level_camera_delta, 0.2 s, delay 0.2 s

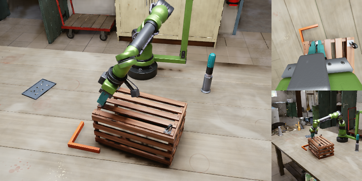R -132 626 760, -45 88 15, 31 0 95, 9. Camera 805, -1 61 79, 100 1 0

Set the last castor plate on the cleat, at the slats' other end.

R500494500500500500497
